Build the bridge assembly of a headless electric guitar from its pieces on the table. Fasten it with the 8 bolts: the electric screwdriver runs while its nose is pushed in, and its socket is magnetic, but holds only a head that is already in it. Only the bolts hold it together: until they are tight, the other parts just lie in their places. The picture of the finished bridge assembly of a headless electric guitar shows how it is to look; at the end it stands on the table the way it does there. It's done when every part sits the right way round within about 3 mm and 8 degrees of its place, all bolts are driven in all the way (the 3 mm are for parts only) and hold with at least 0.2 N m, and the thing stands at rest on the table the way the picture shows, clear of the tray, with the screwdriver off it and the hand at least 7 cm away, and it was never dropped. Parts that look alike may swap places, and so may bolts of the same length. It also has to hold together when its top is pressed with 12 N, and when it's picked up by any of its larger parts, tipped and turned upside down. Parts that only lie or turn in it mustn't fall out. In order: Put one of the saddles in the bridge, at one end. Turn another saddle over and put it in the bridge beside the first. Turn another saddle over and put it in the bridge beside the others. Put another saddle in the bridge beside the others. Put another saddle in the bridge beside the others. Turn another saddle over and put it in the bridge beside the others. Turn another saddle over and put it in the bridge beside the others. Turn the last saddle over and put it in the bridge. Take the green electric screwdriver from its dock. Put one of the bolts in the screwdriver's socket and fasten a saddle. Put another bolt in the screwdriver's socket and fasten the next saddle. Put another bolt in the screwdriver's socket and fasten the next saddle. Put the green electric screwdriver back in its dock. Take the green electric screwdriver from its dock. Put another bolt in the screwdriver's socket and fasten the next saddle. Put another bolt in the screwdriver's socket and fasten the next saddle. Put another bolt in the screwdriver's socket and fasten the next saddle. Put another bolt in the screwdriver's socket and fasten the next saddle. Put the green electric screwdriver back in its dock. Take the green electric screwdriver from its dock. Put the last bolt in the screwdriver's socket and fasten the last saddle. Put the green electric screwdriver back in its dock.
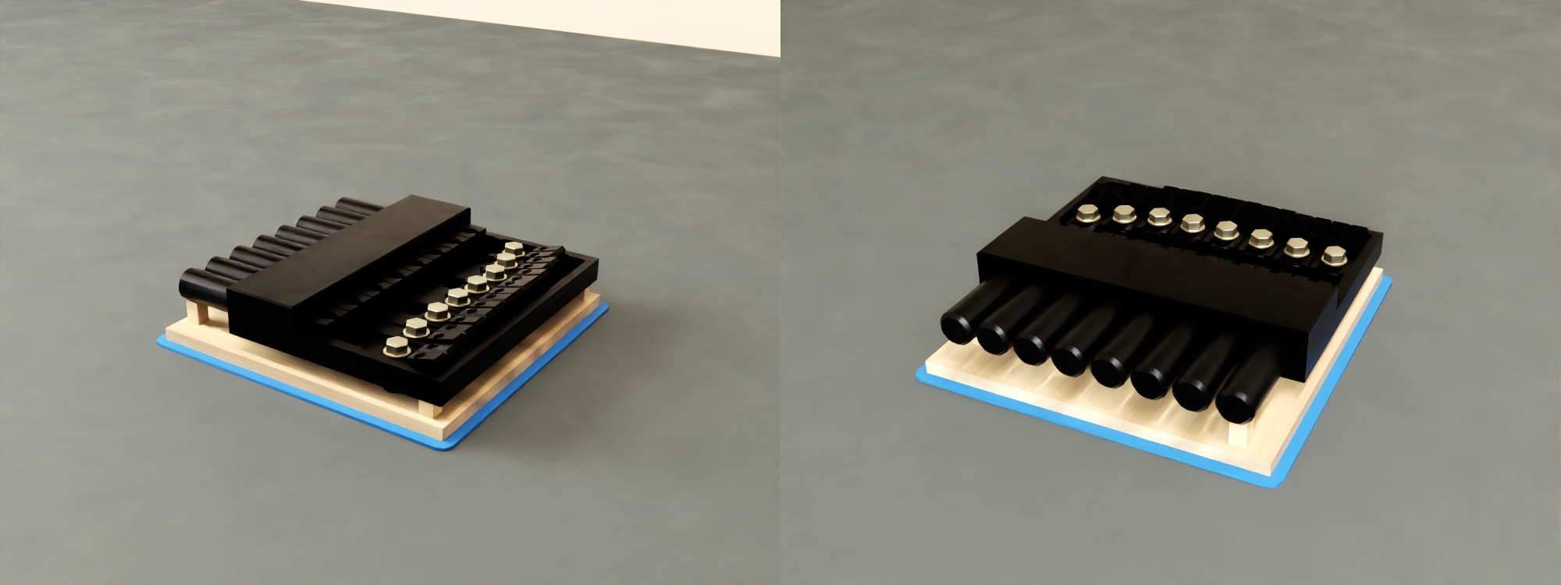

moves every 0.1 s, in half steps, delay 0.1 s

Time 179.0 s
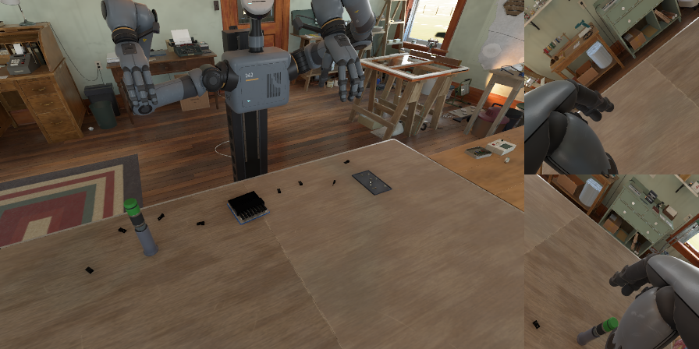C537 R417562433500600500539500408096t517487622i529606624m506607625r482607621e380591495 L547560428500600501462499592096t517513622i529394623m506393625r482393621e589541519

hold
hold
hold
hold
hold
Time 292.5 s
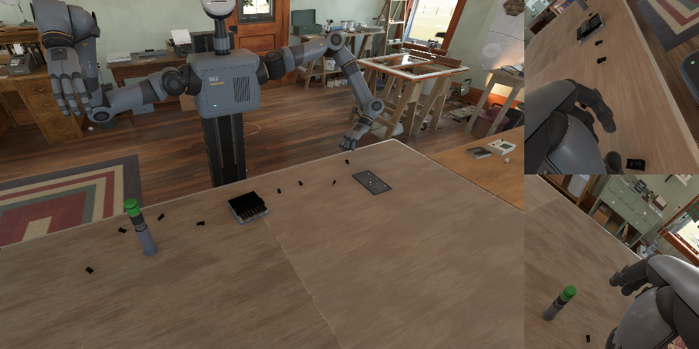C537 R379563419500600500537500407096t517487622i529606623m506607625r482607621e345592481 L601662513500600499581501558011t517473608i526435609m506456575r487460567e579560574

L502498496500536500500
L498500499501536498500
L498500499501538498500
L500498500500538500500
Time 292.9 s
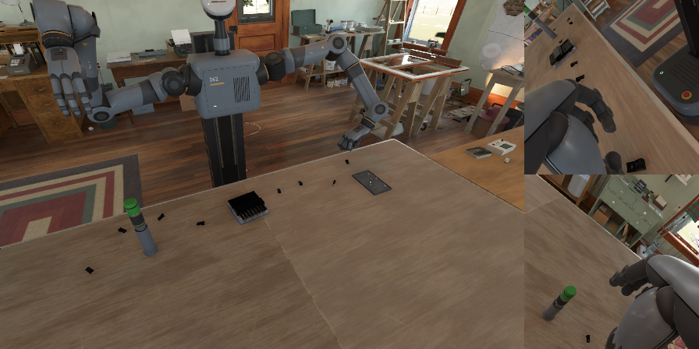C537 R380562419500600500537500407096t517487622i529606623m506607625r482607621e345592481 L601663513500600500594500534011t517473608i526435609m506456575r487460567e581562569

L500500500502538501500
L498500499502538501500
L498500499500538500500
L498500499500538500500
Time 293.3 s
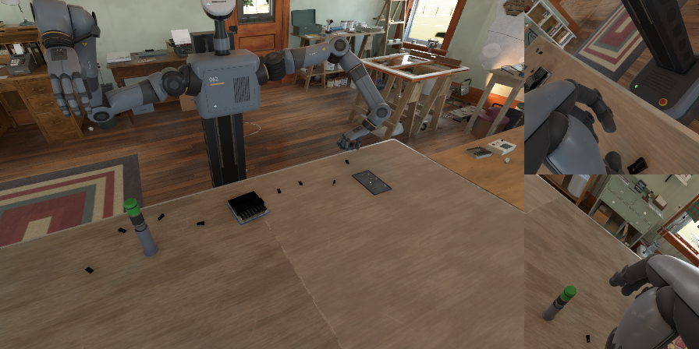C537 R380562419500600500537500407096t517487622i529606623m506607625r482607621e345592481 L601663513500600500600500506011t517473608i526435609m506456575r487460567e583564563

L499500502500536500500
L498502499500536500500
L498504499500538500500
L498504499502538501500
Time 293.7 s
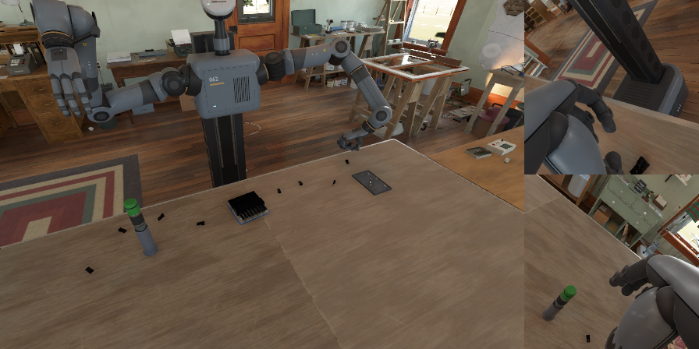C537 R379563419500600500537500407096t517487622i529606623m506607625r482607621e345592481 L601663513500600499598500478011t517473608i526435609m506456575r487460567e584565559

L500506500503538499500
L498506499501538498500
L498506499500538500500
L498508499500536500500
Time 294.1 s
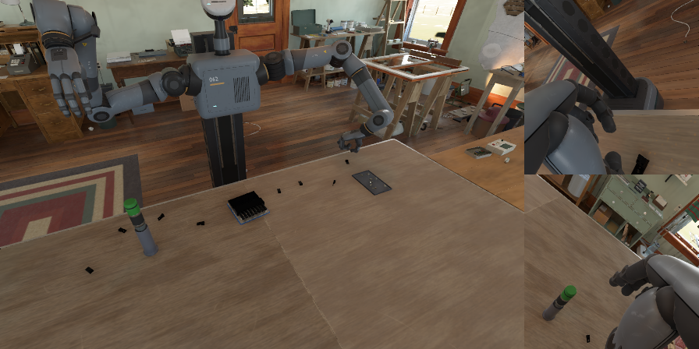C537 R380563419500600500537500407096t517487622i529606623m506607625r482607621e345592481 L601664512500600500587500451011t517473608i526435609m506456575r487460567e584566555

L500508500500536500500
L500508500500538500500
L499510497500538500500
L499512497500538500500
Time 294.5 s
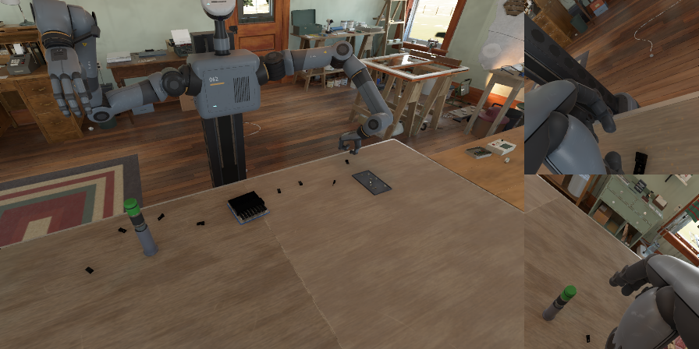C537 R380562419500600500537500407096t517487622i529606623m506607625r482607621e345592481 L601666512499600499570500429011t517473608i526435609m506456575r487460567e584566551

L498514499500538500500
L497516501501538498500
L499518502501536498500
L499522502500530500500e500500480
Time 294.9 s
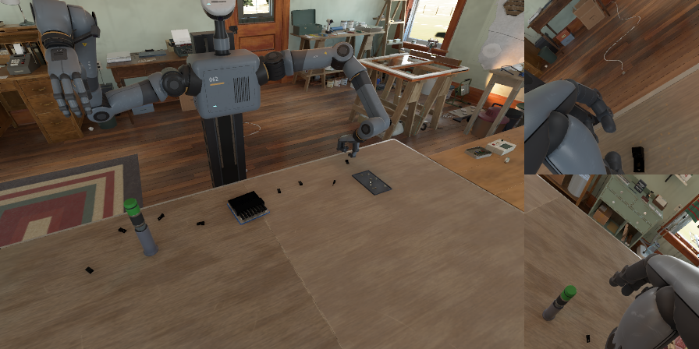C537 R380563419500600500537500407096t517487622i529606623m506607625r482607621e345592481 L601669511500600500548500412011t517473608i526435609m506456575r487460567e584567548

L498524499500522500500
L498516499500512500500
L499506502
hold
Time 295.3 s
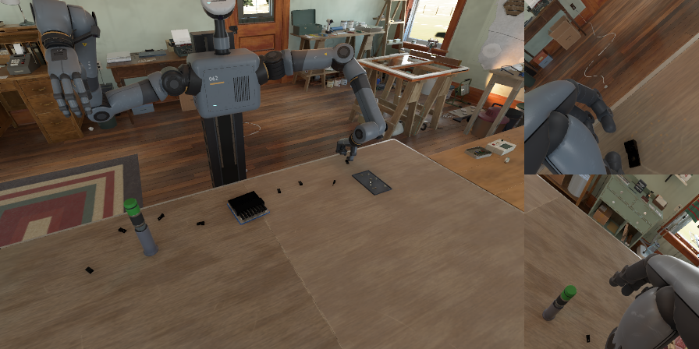C537 R379563419500600500537500407096t517487622i529606623m506607625r482607621e345592481 L601673511499600500532500405011t517473608i526435609m506456575r487460567e584567545

hold
hold
hold
hold
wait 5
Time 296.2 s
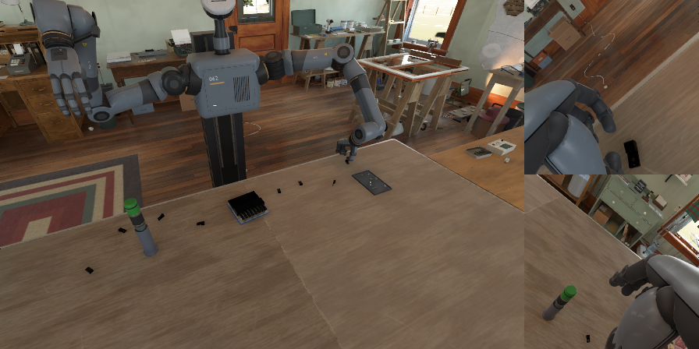C537 R379563419500600500537500407096t517487622i529606623m506607625r482607621e345592481 L601673511499600500532500405011t517473608i526435609m506456575r487460567e584567545

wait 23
L502502501500502500500t500499500i500501500
L504504502500504500500t501497499i500504499m500500498r500500498
L504506502500506500500t501496499m500500497r500500497
L504506502500506500500i500503499m500500497r500500497
L505506502500506500500t500501501i500499501m500500502r500500502
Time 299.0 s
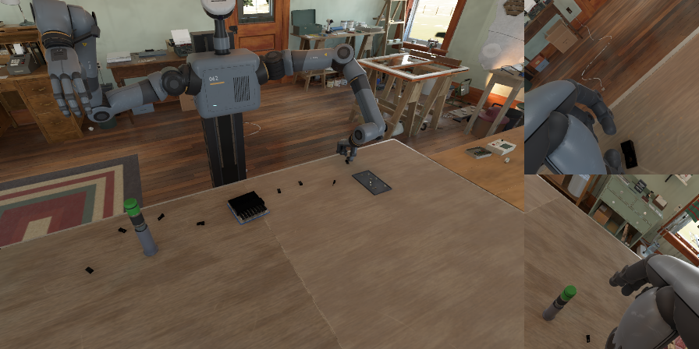C537 R379562419500600500537500407096t517487622i529606623m506607625r482607621e345592481 L601674511499600500529500404007t518470607i525438608m506456572r487460564e584567545

L505506502500506500500i500498501
L505506502500506500500
L505506504500504500500m500500501
L503506503500504500500
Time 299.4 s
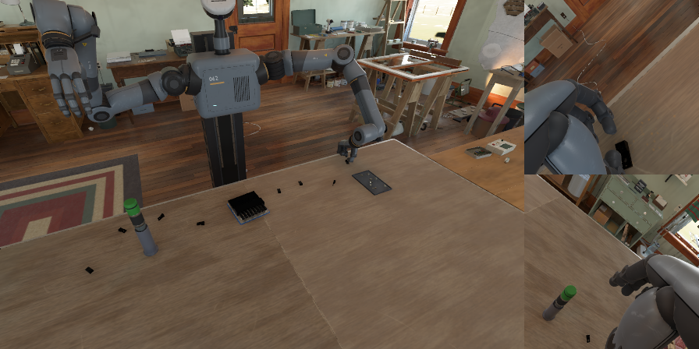C537 R379563419500600500537500407096t517487622i529606623m506607625r482607621e345592481 L602676512499600500525500403009t518471608i525436609m506456575r487460567e584568544

L502506501
L500508500
L500508500
L500508500
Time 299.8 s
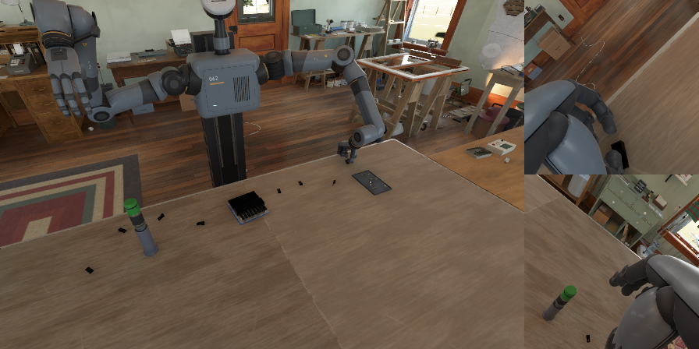C537 R379563419500600500537500407096t517487622i529606623m506607625r482607621e345592481 L603677512499600500523500403009t517472608i525436609m506456575r487460567e584569544

L500506500
L499504502
L499502502
L500502500
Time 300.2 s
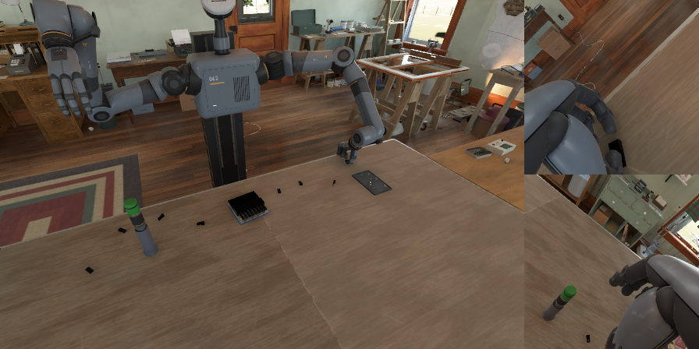C537 R380563419500600500537500407096t517487622i529606623m506607625r482607621e345592481 L603678512499600500523500403009t517472608i525436609m506456575r487460567e584570543

L500502500
L500504500
hold
L500504500
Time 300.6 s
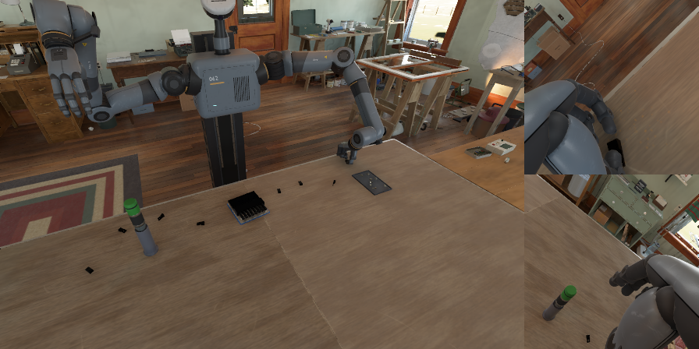C537 R379563419500600500537500407096t517487622i529606623m506607625r482607621e345592481 L603679512499600500524500403009t517472608i525436609m506456575r487460567e584570543

hold
L500500500
hold
hold
hold
Lt499499500
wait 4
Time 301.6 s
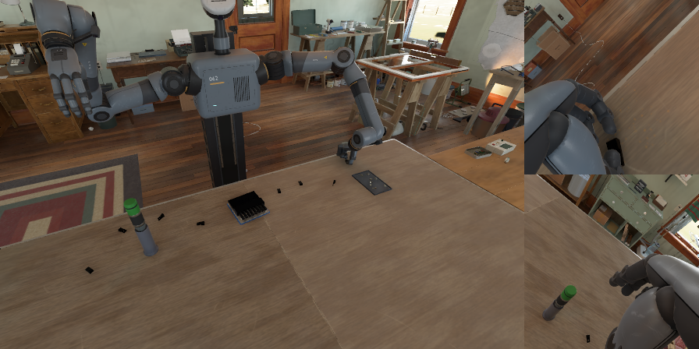C537 R379562419500600500537500407096t517487622i529606623m506607625r482607621e345592481 L603679512499600500524500403009t517471608i525436609m506456575r487460567e584570543

Lt500501500
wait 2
Lt501497500i500503500
Lt501496500i500505500
Lt500496500
Lt500497500i500505500
Lt500498500i500505500
Lt500498500i499505500
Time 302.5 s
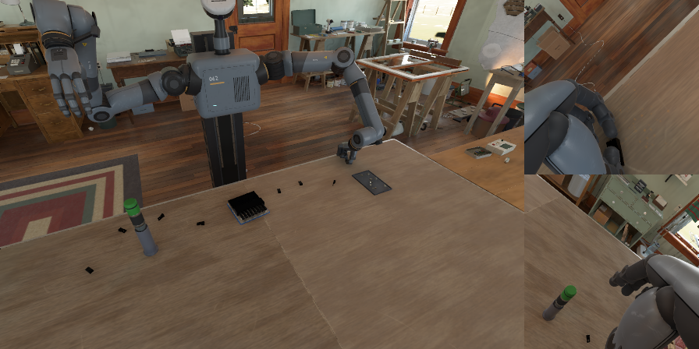C537 R379563419500600500537500407096t517487622i529606623m506607625r482607621e345592481 L603679512499600500524500403002t517467608i525441609m506456575r487460567e584570543

Lt500502500i500501500
Lt500499499i500502498m500500499r500500499
Lt501497498i500503497m500500497r500500497
Lt501496499i500504498
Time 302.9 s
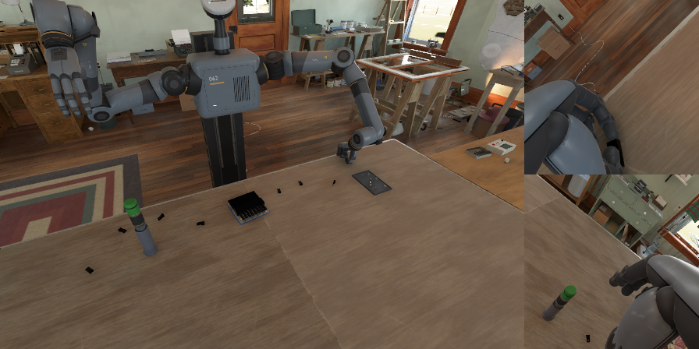C537 R379562419500600500537500407096t517487622i529606623m506607625r482607621e345592481 L603679512499600500524500403000t517467608i525444609m506456575r487460567e584570543

Lt501495498i500505498m500500497r500500497
Lm500500497r500500497
L500502500t501494497i500506497m500500497r500500497
Lt501493497m500500497r500500497
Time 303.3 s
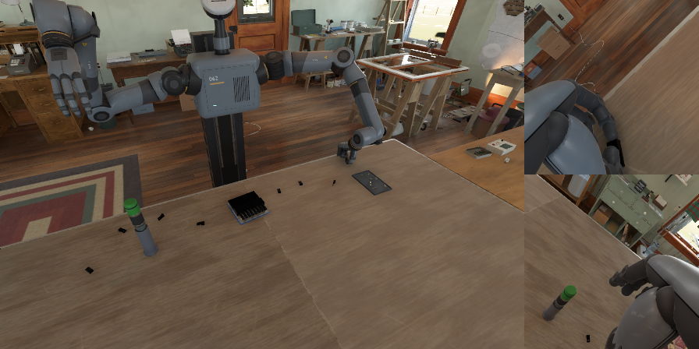C537 R379563419500600500537500407096t517487622i529606623m506607625r482607621e345592481 L603679512499600500524500403000t517467608i525445609m506456571r487460563e584570543

Li500507496m500500497r500500497
Lt501492497m500500497
Lm500500497r500499498
Lm500500497r500499498
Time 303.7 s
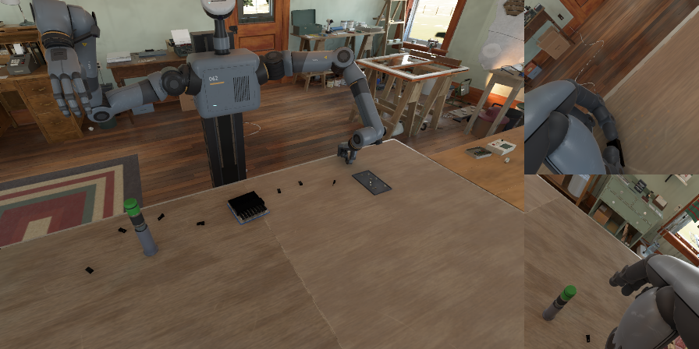C537 R379563419500600500537500407096t517487622i529606623m506607625r482607621e345592481 L603679512499600500524500403000t517467607i525445609m506456567r487460559e584570543

hold
Lm500499498r500499499
hold
L500498500r500499499
L500492500
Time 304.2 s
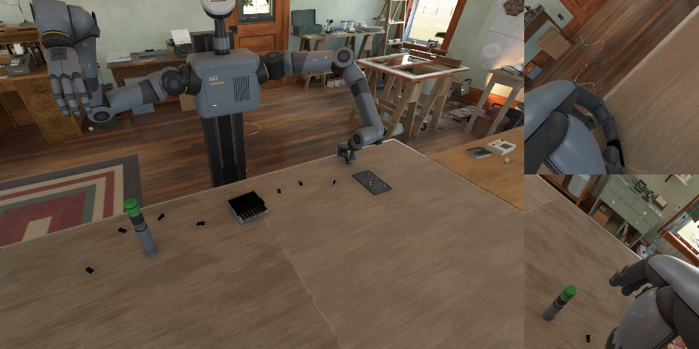C537 R379563419500600500537500407096t517487622i529606623m506607625r482607621e345592481 L603679512499600500524500403000t517467608i525445609m506455564r487458557e584570543

L500484500
L500480500
L500474500
L500470500
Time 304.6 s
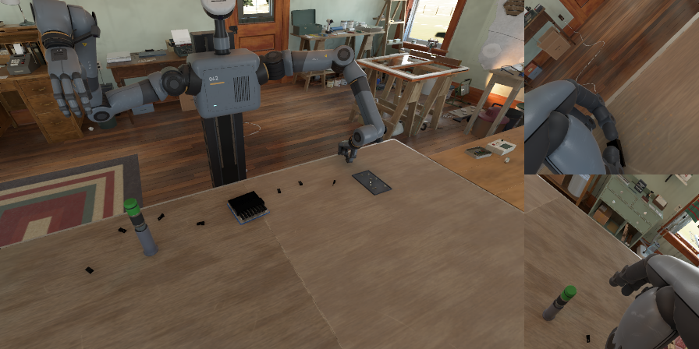C537 R380562419500600500537500407096t517487622i529606623m506607625r482607621e345592481 L603676512499600500523500403000t517467608i525445609m506455563r486458556e584568544

L500480500
L501492498
Li499507497
hold
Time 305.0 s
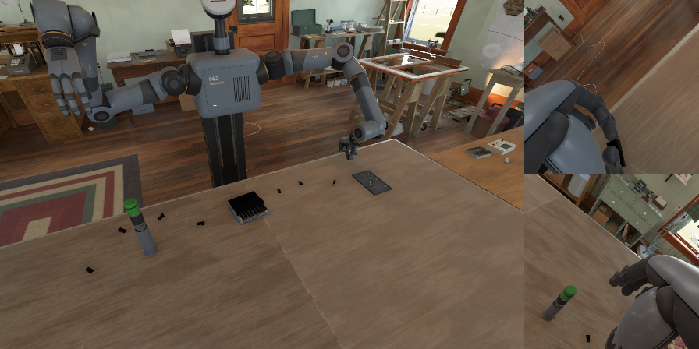C537 R379562419500600500537500407096t517487622i529606623m506607625r482607621e345592481 L603672512499600500523500403000t517467608i525445609m506455563r486458556e584566546

hold
hold
hold
hold
hold
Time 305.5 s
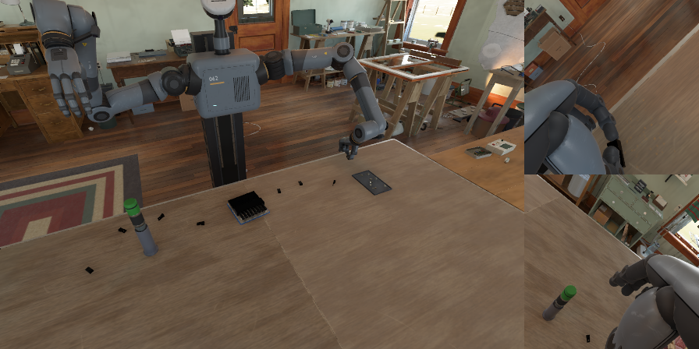C537 R379563419500600500537500407096t517487622i529606623m506607625r482607621e345592481 L603672512499600500523500403000t517467608i525445609m506455563r486458556e584566546

hold
hold
hold
hold
hold
hold
hold
hold
Lt501492496
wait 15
L489486495
L474468489500498500500
L452458474500494500500
L431458458500492500500
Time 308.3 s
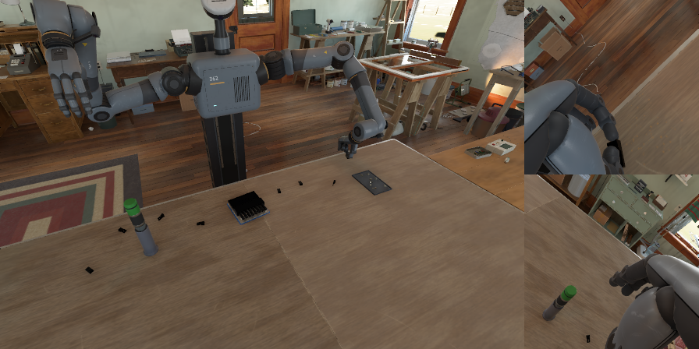C537 R380562419500600500537500407096t517487622i529606623m506607625r482607621e345592481 L600669511499600500524500403000t517467608i525445609m506455563r486458556e584565547

L417464450500492500500
L413472450500492500500
L413480450500492500500e496494463
L412486452502490501500
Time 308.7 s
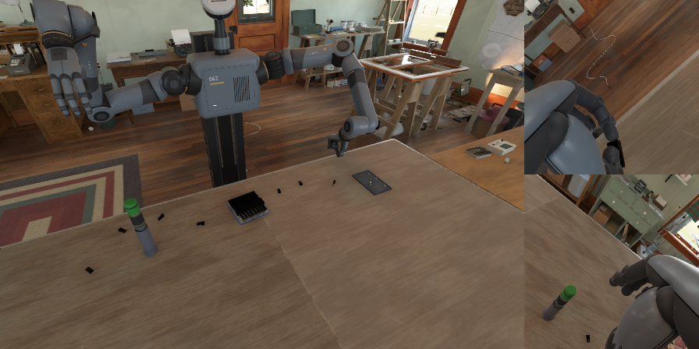C537 R379563419500600500537500407096t517487622i529606623m506607625r482607621e345592481 L584661501500600499530500404000t517467608i525445609m506455563r486458556e584563545

L410494451501490503500
L408500451499490502500
L410500451499492502500t502492496
L410498451499492502500e484508443
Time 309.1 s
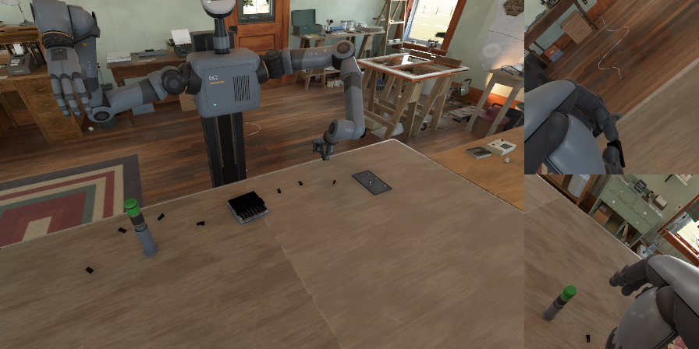C537 R379563419500600500537500407096t517487622i529606623m506607625r482607621e345592481 L565660491500600500536500407000t517467608i525445609m506455563r486458556e582564535

L408500451500490500500
L409500449500490500500
L409500449499492502500
L410502451499492502500
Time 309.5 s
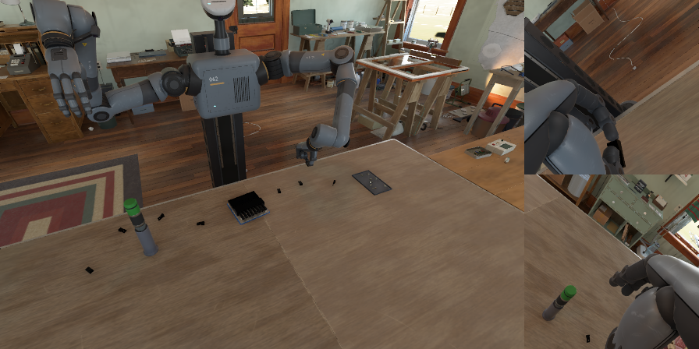C537 R379562419500600500537500407096t517487622i529606623m506607625r482607621e345592481 L545659480500600501542501409000t517467608i525445609m506455563r486458556e578566522

L409500449497490501500
L409498449497490501500e461512439
L412498448498492499500
L411500450500492500500
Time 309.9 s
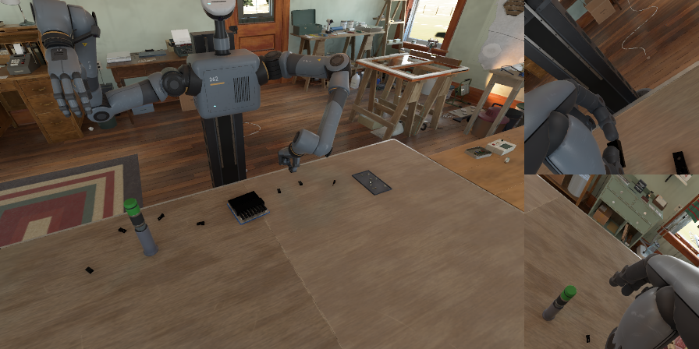C537 R380562419500600500537500407096t517487622i529606623m506607625r482607621e345592481 L525660470500600500548500412000t517467608i525445609m506455563r486458556e571570509

L412500448499490502500
L413502449499490502500
L413502449497492501500
L411502450497492501500
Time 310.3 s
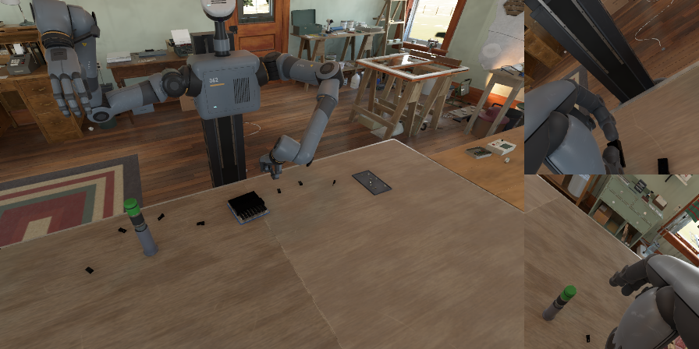C537 R380562419500600500537500407096t517487622i529606623m506607625r482607621e345592480 L506660459500600501554501416000t517467608i525445609m506455563r486458556e561574496

L409502449499490502500
L409504449500490500500
L412504448498492499500
L413504449497492501500i500506497
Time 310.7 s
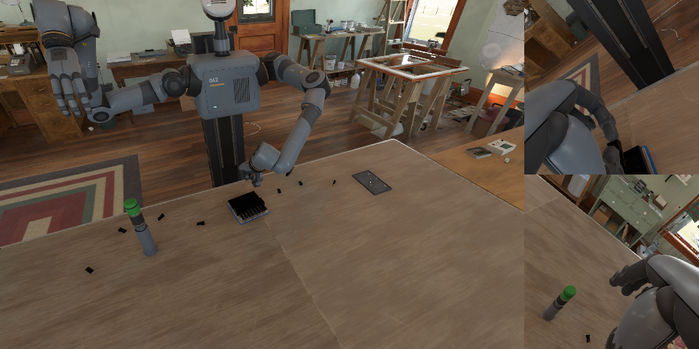C537 R379563419500600500537500407096t517487622i529606623m506607625r482607621e345592480 L487660448500600501560501420000t517467608i525445609m506455563r486458556e546580486

L425504456497492501500
L440504467498494499500
L467502481
L488500493497498501500
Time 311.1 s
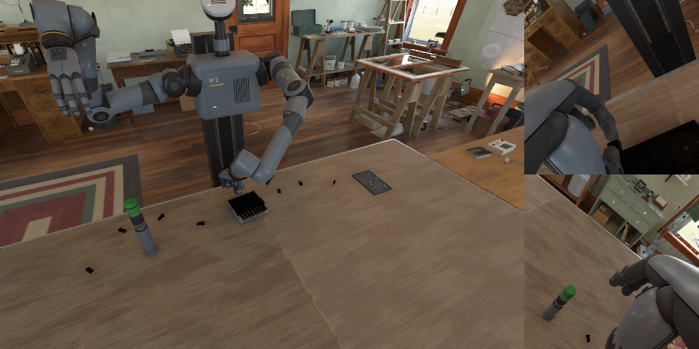C537 R379563419500600500537500407096t517487622i529606623m506607625r482607621e345592480 L471661439500600501564501423000t517466608i525445609m506455563r486458556e530585480

hold
hold
hold
hold
